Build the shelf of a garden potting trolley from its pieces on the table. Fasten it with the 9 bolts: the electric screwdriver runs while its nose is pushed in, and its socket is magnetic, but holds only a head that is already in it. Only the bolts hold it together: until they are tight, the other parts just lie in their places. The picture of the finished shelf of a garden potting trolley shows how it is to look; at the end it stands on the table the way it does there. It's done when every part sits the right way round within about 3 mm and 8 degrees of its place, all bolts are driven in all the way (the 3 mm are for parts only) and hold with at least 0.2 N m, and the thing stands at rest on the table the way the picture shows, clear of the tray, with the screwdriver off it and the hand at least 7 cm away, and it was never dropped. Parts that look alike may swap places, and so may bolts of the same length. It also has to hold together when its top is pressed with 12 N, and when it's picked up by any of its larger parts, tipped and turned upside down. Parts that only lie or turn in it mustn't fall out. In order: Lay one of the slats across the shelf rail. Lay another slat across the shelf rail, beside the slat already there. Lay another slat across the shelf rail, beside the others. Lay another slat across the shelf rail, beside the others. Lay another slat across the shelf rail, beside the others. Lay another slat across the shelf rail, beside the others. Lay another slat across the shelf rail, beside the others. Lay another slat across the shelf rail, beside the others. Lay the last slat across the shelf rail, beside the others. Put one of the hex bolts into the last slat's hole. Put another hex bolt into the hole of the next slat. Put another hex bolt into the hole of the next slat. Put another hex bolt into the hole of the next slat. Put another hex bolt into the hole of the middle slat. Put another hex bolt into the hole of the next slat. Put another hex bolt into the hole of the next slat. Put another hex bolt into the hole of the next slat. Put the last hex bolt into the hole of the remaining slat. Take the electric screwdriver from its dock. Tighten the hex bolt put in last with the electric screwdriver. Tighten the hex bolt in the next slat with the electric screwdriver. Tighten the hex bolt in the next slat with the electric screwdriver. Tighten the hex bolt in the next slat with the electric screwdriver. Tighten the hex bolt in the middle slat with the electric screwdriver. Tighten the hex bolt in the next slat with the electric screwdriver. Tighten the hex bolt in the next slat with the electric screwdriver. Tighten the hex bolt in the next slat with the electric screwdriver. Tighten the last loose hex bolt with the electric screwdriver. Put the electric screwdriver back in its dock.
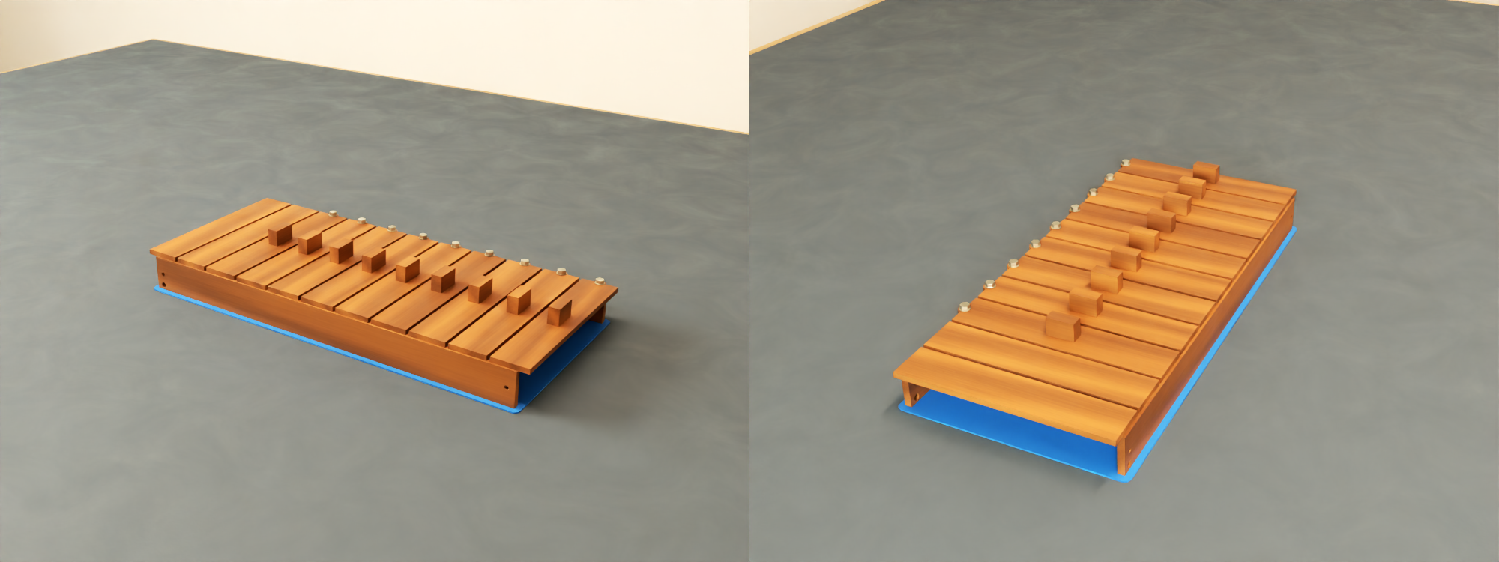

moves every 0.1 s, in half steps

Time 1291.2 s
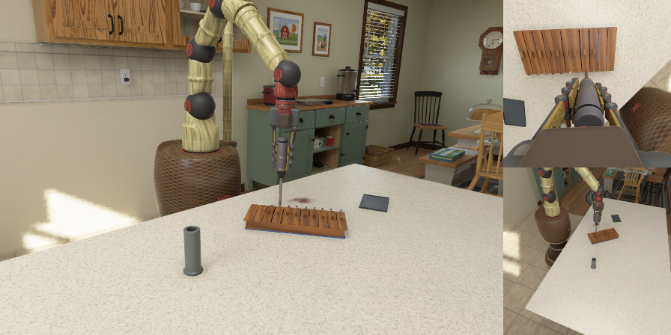C516 R530575528498600502402498517032e477445593

R496498502
hold
R498498501
R497496499
R496498497
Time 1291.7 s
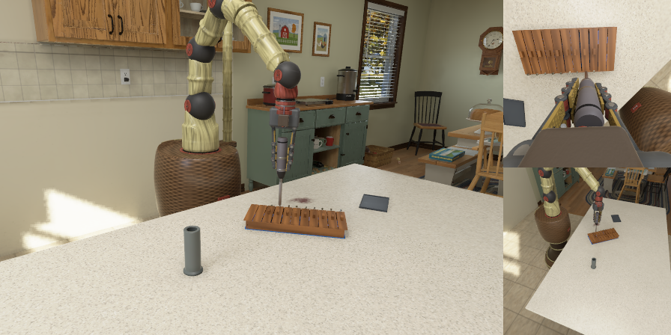C516 R530576528498600502402498517032e477445593

hold
R498496496
hold
R498496496
R496496497
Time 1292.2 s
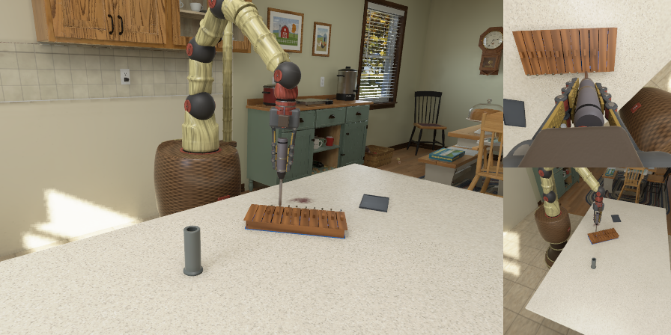C516 R530576528498600503402498517032e477445592

hold
hold
R498498501
R499496503
R497496504
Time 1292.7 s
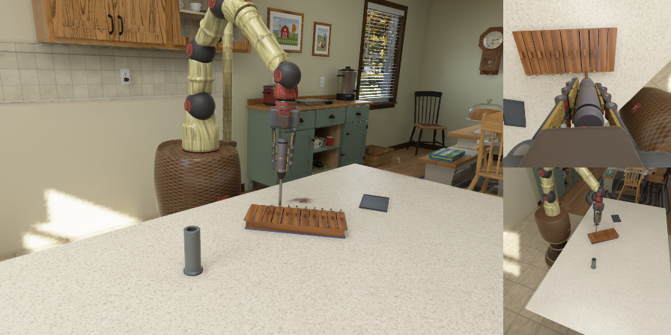C516 R530576528498600503402498518032e477445592

R497496504
R498496505
hold
R499496503
R499496498502500499500
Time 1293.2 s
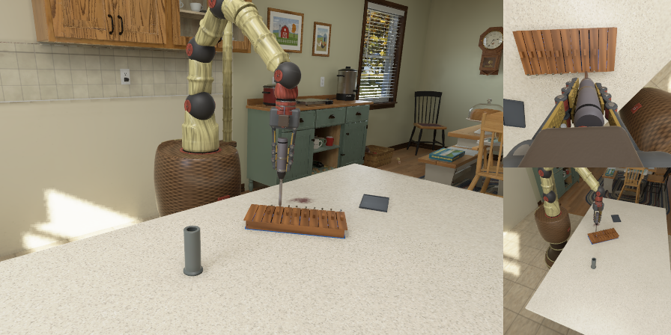C516 R530576528498600502402498517032e477445593

hold
R497498499
R496498500
R495496503
hold
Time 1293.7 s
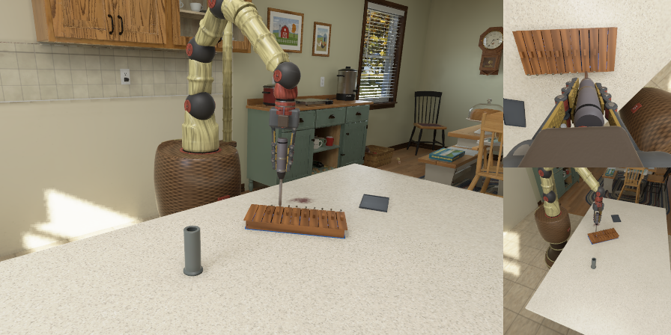C516 R530576528499600502402498517032e477445592

hold
R499496498
hold
R498496501
hold
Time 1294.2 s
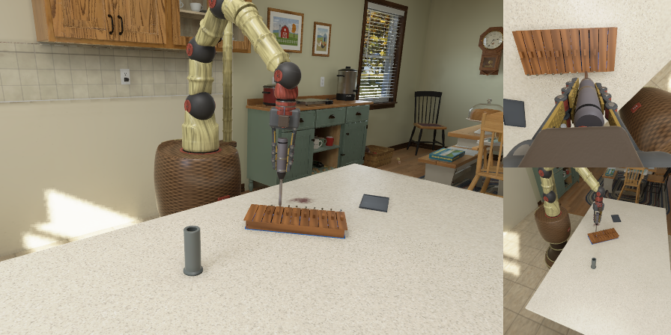C516 R530576528498600502402498517032e477445592

hold
hold
hold
hold
hold
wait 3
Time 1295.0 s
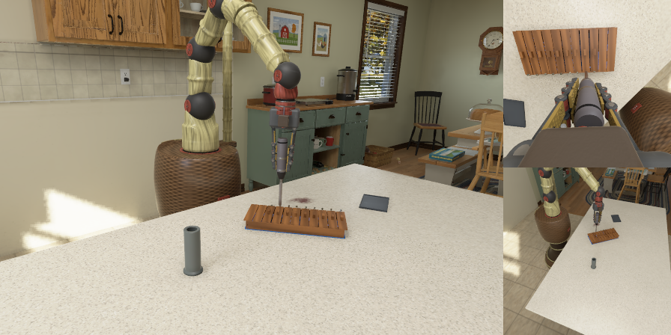C516 R530576528498600502402498517032e477445592

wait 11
R498498501
R498502501
R496504502
hold
R497504504
R497504504
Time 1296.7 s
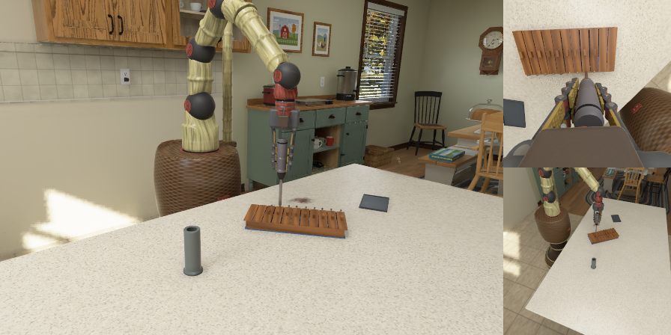C516 R530577528498600502402498517032e477445592

hold
R496504502
hold
hold
R497504504
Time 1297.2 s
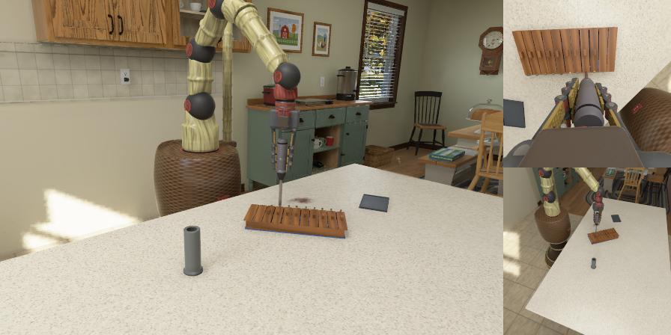C516 R530577528498600502402498517032e477445592

R497506504
hold
R496504502
hold
hold
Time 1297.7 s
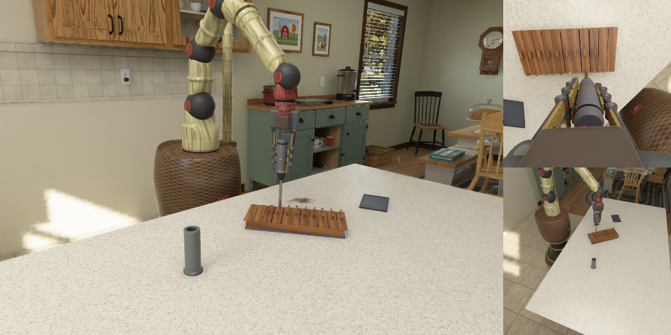C516 R530577528498600502402498517032e478445592

hold
hold
hold
hold
hold
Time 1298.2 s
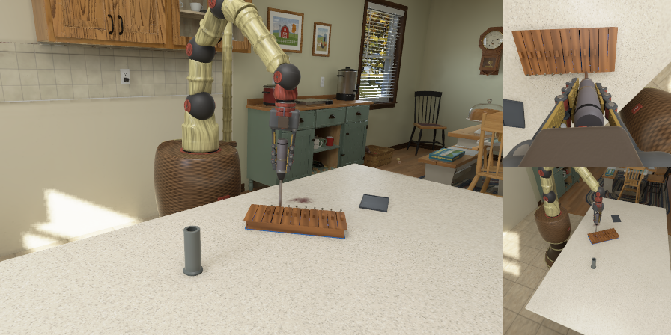C516 R530577528498600502402498517032e478445592

hold
R496504502
hold
R496504502
R496506502
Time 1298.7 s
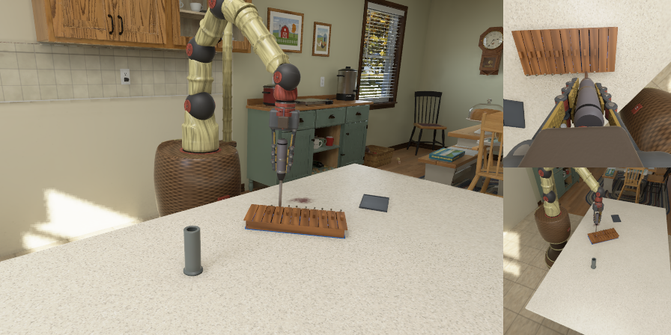C516 R530577528499600502402498517032e478445592

hold
R496504500
hold
R496504502
R496506502
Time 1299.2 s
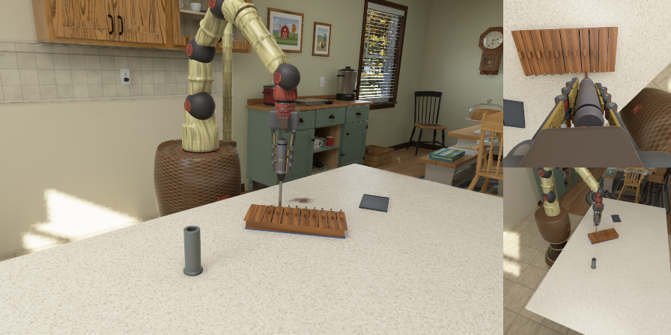C516 R530578528499600502402498517032e478446592

hold
hold
hold
hold
hold
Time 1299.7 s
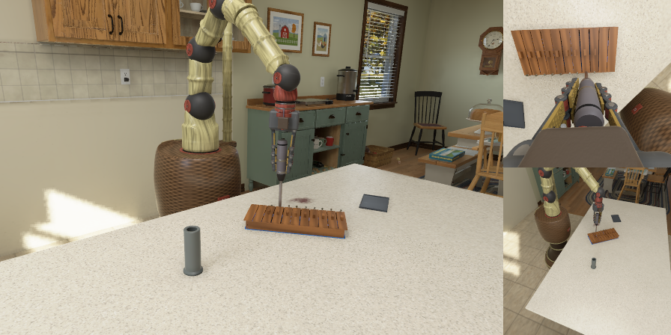C516 R530578528499600502402498517032e478446591

R496506502
hold
R496504502
hold
R496504502
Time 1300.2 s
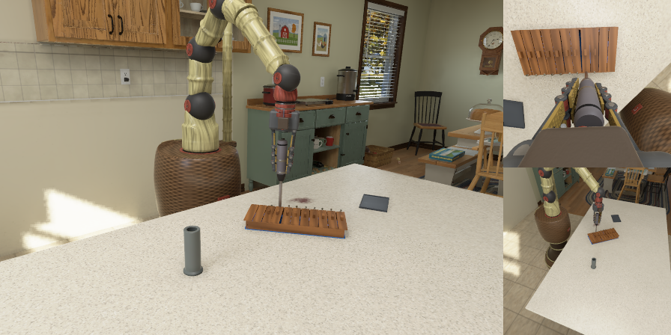C516 R530578528499600502401498517032e478446591

hold
hold
hold
R496506502
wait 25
R498502501
R502494499501500502500
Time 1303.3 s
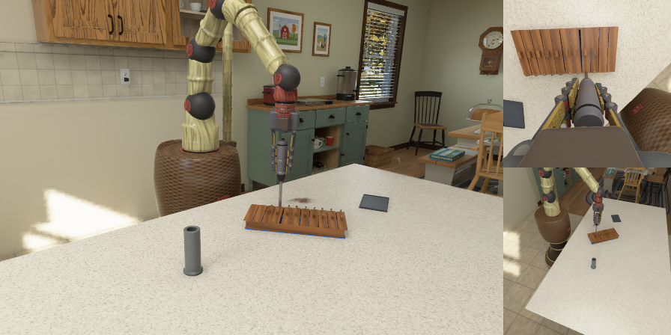C516 R530578528498600502402498517032e478446591

R512492496503500510500
R527496495505500522500
R539500492506500533500
R546504493507500537500
R544508492506500536500
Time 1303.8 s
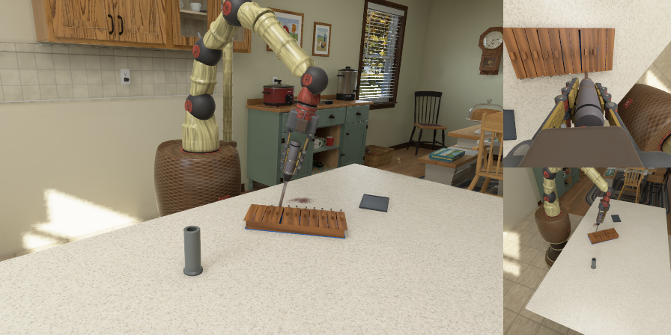C516 R538578526476597507405475517032e492453584

R540510494506500536500
R530510497505500527500
R513504500503500514500
hold
R494496501
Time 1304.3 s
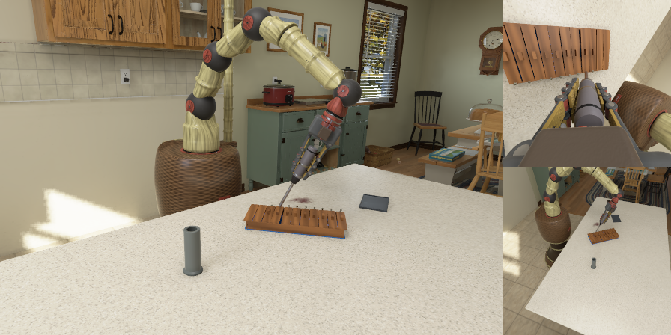C516 R545580525457590510412456515032e506464578

hold
hold
R498498501501502502500
hold
hold
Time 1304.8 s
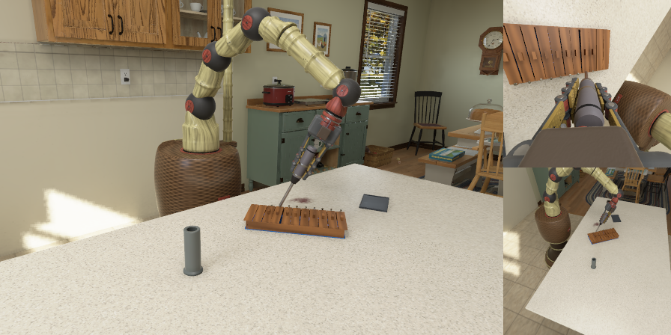C516 R545580525457590509412456516032e506464578

hold
hold
hold
hold
hold
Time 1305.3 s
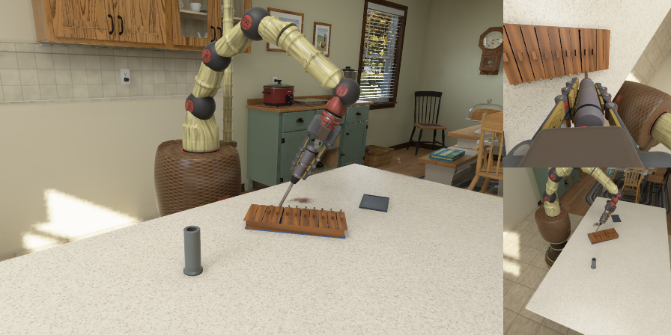C516 R545580525457590509412456516032e506464578

hold
hold
hold
hold
R498496501
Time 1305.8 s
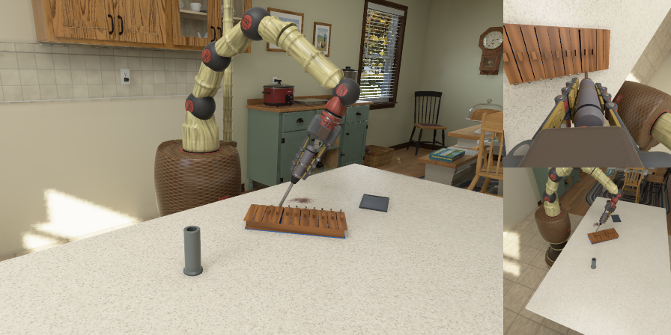C516 R545580525457590509412456516032e506464578

R500494500
R500488500502500499500
R498482501
R491476500499500489500
R485476501497500477500
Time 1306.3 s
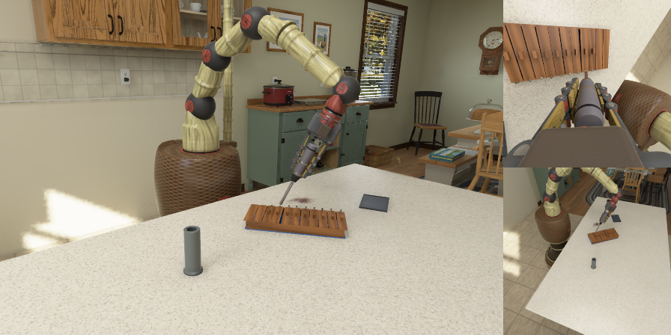C516 R545578525459591510411458516032e504462579

R479474502494500467500
R475476504493500463500
R475480504493500463500
R475484504494500464500
R478490505495500471500
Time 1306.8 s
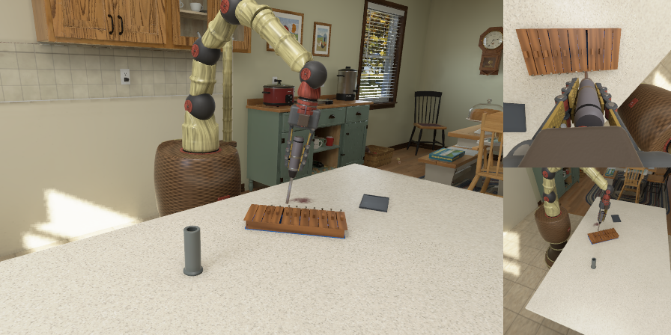C516 R539574526489599505402488517032e486449588

R481496503496502480500
R489498501499502489500
R496498500500500496500
hold
hold
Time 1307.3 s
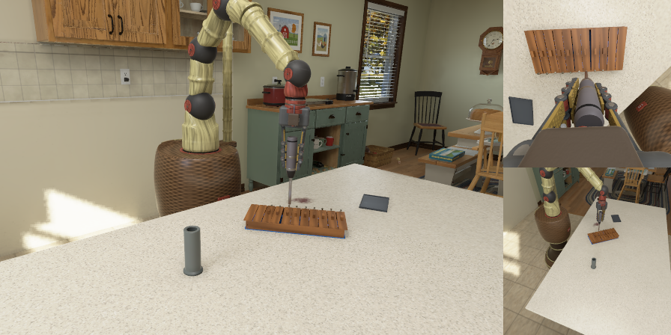C516 R537575527499600503402498518032e481447590

hold
hold
hold
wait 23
R496496500
R495498498
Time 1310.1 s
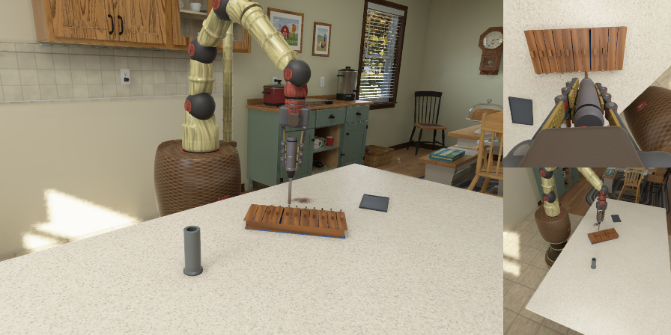C516 R537575527499600503402498518032e481447590

R495500498
hold
R498498501
hold
R496498502
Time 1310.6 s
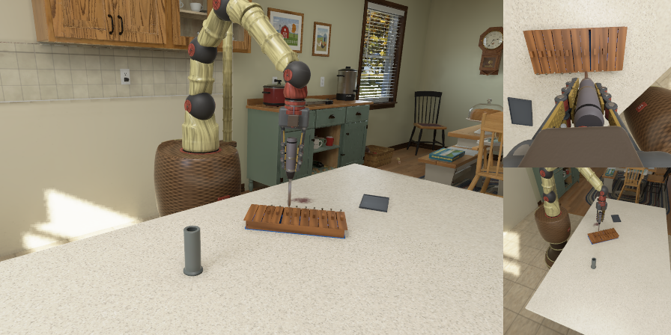C516 R537575527499600503402498518032e481447590

hold
R497498499
R496498497
hold
R495498496
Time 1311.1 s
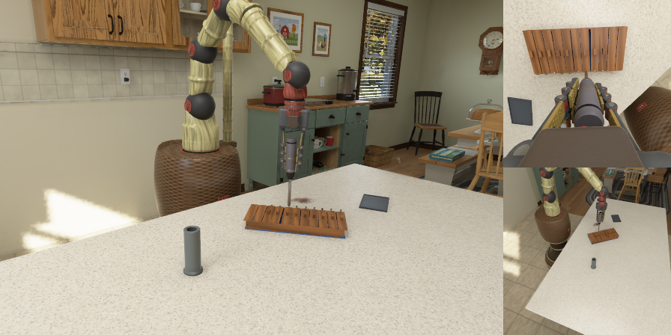C516 R537576526499600504402498518032e481447589

hold
R495496496
hold
hold
hold
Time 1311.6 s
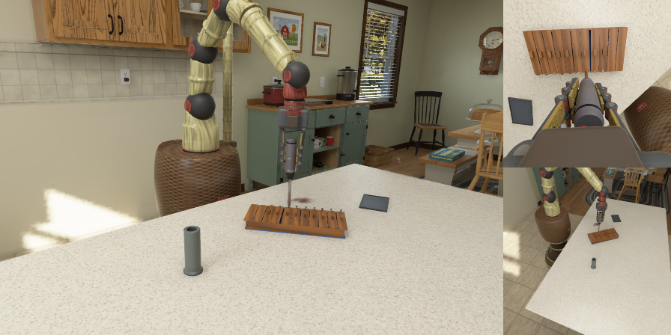C516 R537576526499600504402499518032e481447589

R496496500
R495496503
hold
R496496505
R496496505
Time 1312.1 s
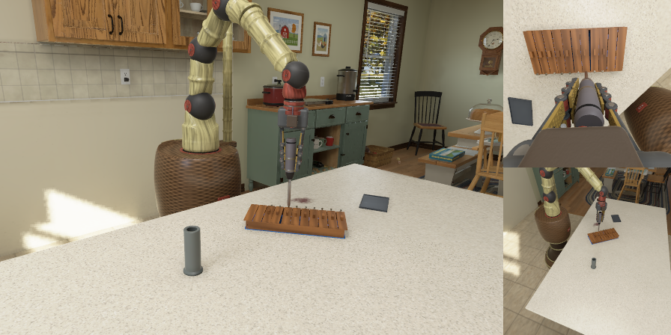C516 R536576526499600503402499518032e481447590

R497496504
hold
R499496498
R498496496
R496496497
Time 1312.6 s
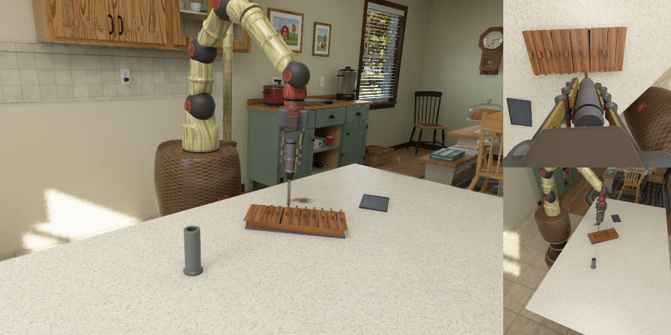C516 R536576526499600503402498518032e481447590

R496496500
R494496501
R495498503
R496498502
R497498499
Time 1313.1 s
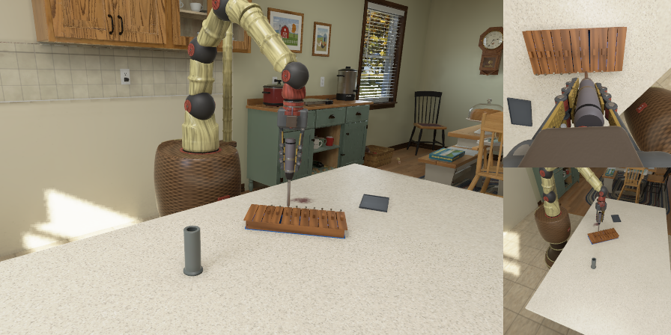C516 R536576527499600503402499518032e481447590

R499498498
R498496501
hold
hold
hold
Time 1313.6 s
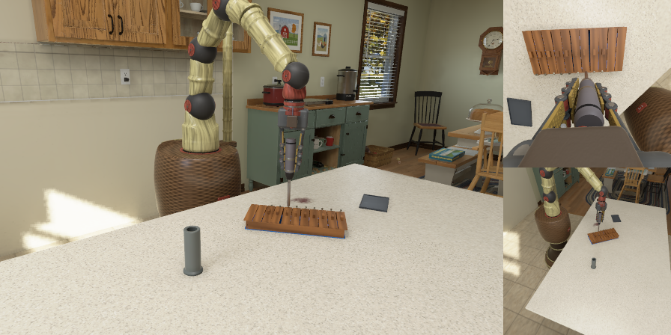C516 R536576527499600503402499518032e481447590

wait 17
R498498501
R496502502
R496504502
R496506502
hold
